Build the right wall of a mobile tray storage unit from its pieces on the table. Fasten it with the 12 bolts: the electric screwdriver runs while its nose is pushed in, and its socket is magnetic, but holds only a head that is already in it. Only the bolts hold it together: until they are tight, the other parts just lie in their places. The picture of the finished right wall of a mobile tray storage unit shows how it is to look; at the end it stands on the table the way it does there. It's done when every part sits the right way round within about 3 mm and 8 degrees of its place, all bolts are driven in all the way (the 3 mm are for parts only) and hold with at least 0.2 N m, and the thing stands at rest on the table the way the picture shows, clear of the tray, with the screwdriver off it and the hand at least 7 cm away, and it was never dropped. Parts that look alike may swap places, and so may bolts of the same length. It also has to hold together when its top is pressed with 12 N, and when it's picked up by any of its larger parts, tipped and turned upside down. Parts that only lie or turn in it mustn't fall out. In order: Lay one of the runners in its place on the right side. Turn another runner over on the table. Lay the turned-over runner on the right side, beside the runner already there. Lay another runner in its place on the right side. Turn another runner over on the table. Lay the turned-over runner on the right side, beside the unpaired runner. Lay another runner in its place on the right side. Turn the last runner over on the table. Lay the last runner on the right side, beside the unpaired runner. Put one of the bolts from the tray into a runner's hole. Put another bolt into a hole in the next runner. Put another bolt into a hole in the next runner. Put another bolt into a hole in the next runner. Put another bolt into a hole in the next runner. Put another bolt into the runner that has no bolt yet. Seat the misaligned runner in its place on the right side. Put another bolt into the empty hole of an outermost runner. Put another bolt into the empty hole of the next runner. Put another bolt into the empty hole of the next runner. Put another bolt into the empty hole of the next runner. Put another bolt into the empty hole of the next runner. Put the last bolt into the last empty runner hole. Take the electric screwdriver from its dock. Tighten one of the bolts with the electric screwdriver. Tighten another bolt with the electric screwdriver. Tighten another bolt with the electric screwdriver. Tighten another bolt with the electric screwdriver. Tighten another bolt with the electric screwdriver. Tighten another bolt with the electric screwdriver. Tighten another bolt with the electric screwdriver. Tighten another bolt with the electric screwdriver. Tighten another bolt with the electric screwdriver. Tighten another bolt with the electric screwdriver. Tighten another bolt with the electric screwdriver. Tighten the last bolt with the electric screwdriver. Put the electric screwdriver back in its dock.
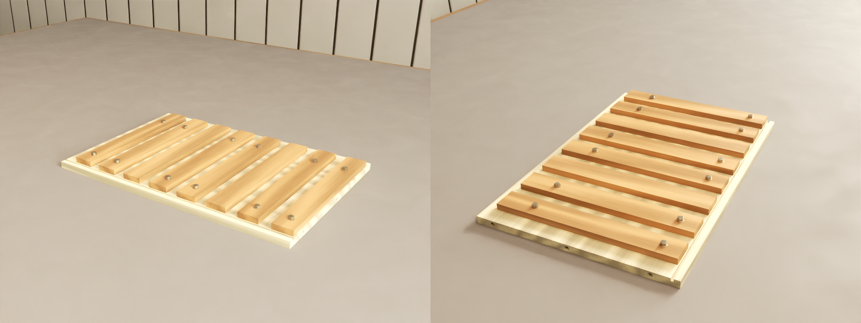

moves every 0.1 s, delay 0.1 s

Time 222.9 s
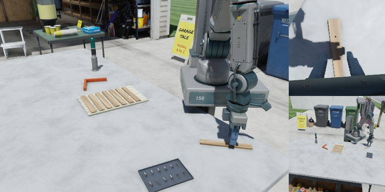C527 R578635425500600500483500401044e569491445

R499500500500500500496
R500500500
hold
hold
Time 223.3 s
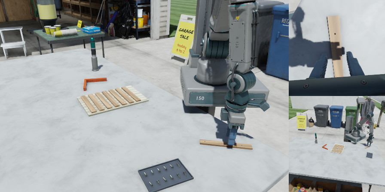C527 R578635425500600500483500401040e569491446

hold
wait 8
R500501500500500500503
R499507500
R499513500500500500489
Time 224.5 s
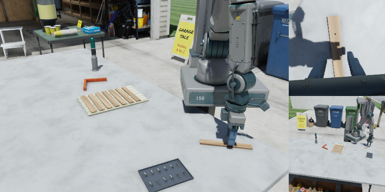C527 R578636425500600500483500401043e570491444

R499514500
R500511500
R500506500
hold
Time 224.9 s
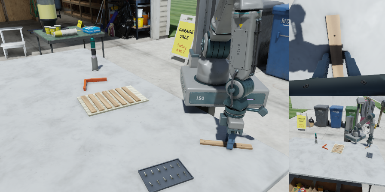C527 R578641425500600500483500401032e573495440

hold
R500499500500500500468
hold
hold
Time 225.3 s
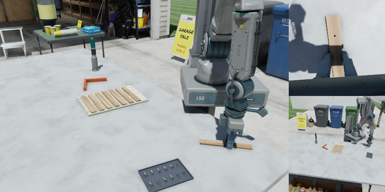C527 R578640425500600500483500401022e573495440

hold
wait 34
Re508500499
hold
hold
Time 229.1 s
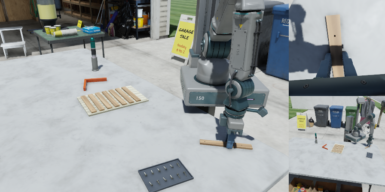C527 R578640425500600500483500402022e575495440

Re507500500
R500500500
hold
Re506500500
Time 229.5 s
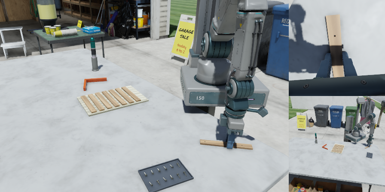C527 R578641425500600500483500401022e576495440

hold
hold
Re506500500
hold
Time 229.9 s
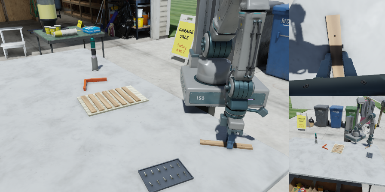C527 R578641425500600500483500401022e579495440

R500493501
R498483503500498500500
R489474507500493500500e502479526
R478471511500486500500
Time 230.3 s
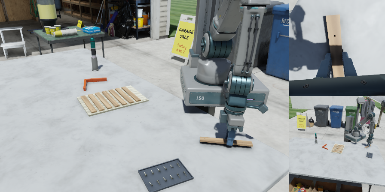C527 R576634427500600500487500401022e580490446

R464477512500481500500
R452488512500479500500
R446496510500478500500
R446499509500478501500
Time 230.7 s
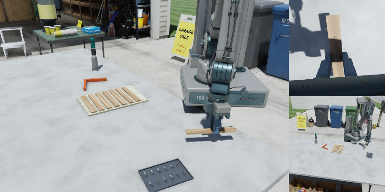C527 R558628431501600499517499401022e567485455

R447500510500478501500
R448500513501478501500
R449499518501477500500
R451499522500477500500
